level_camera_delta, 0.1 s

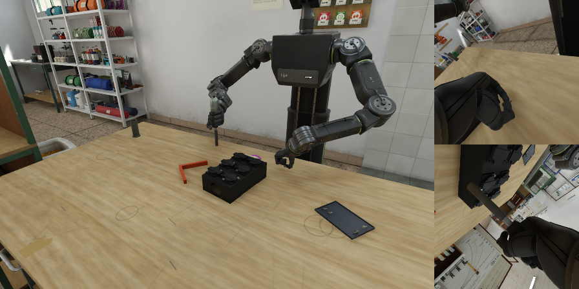R -63 356 968, -77 10 -63, 63 16 -76, 0, tips 30 53 86, 17 30 59, 5 26 63, -7 23 59, -18 23 58. L 262 552 935, 6 100 4, 56 0 -83, 0, tips 15 -33 90, 16 -45 91, 5 -37 57, -8 -35 50, -18 -34 46. Base. Camera 577, -2 42 91, 100 5 0

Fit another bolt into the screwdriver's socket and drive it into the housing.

R511499495502498497500t499502499i499507488m500512483r498515487l499511478 L500501501493500501500t500498499i501503498m500500500r500500500l501500499 B500500500
